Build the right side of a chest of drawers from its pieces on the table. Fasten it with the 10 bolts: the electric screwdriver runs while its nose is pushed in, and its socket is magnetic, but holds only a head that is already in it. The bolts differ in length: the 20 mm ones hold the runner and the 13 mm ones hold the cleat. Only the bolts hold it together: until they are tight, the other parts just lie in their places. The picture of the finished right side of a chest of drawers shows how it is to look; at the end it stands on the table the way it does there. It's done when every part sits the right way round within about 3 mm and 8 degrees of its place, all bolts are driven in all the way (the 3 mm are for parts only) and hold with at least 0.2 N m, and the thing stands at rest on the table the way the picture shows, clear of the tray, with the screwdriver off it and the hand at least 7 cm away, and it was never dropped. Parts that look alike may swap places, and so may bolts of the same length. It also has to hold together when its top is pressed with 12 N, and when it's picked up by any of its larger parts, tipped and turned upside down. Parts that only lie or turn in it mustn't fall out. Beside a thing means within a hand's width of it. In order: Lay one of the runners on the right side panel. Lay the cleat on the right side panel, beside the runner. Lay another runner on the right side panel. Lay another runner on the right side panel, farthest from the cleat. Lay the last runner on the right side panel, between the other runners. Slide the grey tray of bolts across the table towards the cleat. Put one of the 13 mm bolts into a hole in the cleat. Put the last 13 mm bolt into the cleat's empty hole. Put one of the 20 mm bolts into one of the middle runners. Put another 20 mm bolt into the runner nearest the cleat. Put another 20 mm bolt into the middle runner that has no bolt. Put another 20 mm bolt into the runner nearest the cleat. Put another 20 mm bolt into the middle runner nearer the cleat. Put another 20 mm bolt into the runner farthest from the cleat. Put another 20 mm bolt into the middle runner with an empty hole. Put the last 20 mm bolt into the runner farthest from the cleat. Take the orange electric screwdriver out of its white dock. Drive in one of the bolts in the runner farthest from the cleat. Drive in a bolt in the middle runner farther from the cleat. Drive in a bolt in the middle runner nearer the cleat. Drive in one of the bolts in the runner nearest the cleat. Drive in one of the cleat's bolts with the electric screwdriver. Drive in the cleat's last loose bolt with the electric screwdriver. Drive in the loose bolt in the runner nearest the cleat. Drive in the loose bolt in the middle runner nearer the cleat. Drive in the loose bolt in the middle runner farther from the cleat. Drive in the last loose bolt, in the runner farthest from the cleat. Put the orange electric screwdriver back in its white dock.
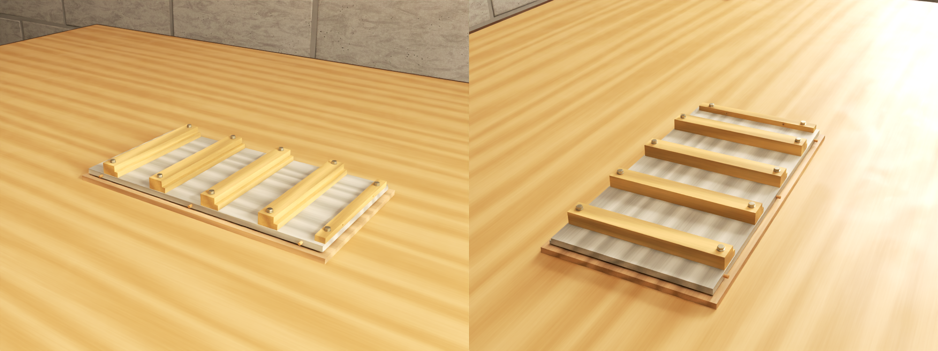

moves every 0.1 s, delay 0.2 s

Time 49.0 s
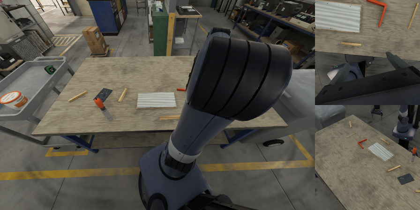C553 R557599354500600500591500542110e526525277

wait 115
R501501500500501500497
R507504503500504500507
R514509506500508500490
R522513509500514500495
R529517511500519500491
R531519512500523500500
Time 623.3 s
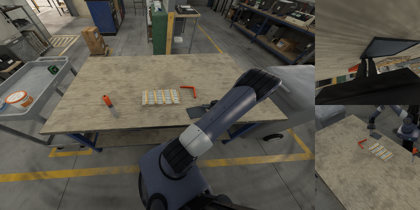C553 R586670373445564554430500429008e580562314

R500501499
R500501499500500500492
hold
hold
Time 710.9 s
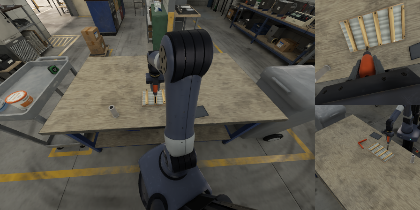C553 R497632378500600502599500513034e516534305

hold
hold
hold
R501505497
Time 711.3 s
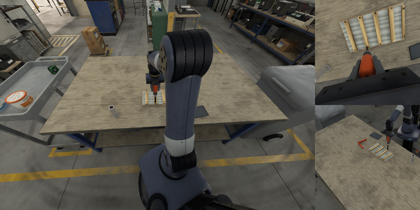C553 R497633378500600502599500513034e516534305

hold
R501504497
hold
hold
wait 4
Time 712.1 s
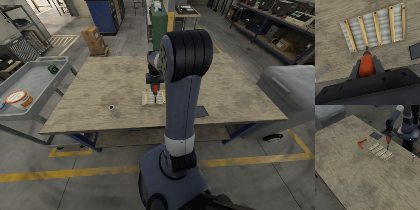C553 R497633378500600502599500513034e516534305

hold
hold
hold
hold
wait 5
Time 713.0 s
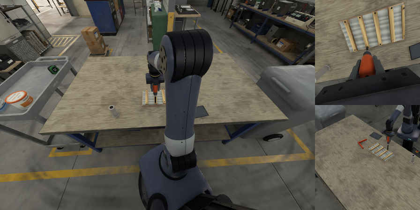C553 R497633378500600502599500513034e516534305

hold
hold
hold
hold
hold
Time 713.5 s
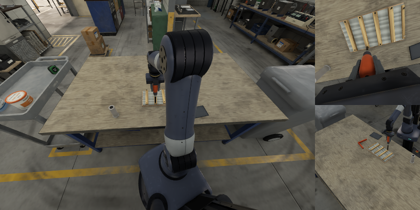C553 R497633378500600502599500513034e516534305

hold
hold
hold
hold
hold
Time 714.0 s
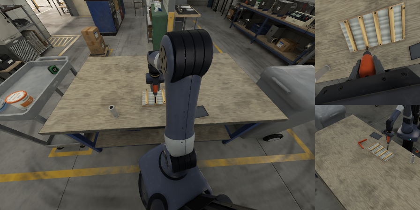C553 R497633378500600502599500513034e516534305

hold
hold
hold
hold
hold
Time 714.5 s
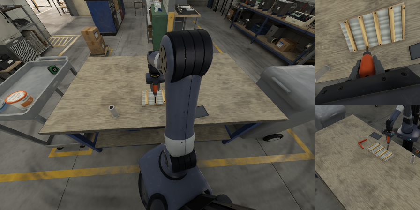C553 R497633378500600502599500513034e516534305

hold
hold
hold
hold
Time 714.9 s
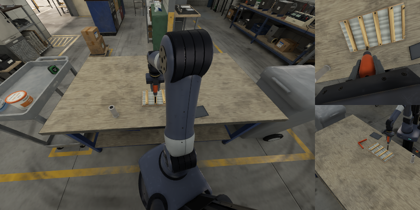C553 R497633378500600502599500513034e516534305

hold
hold
hold
hold
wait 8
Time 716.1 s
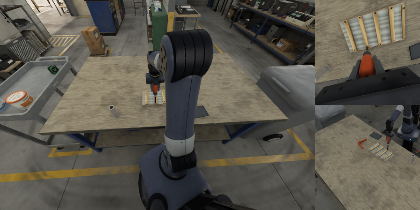C553 R497633378500600502599500513034e516534305

hold
hold
hold
hold
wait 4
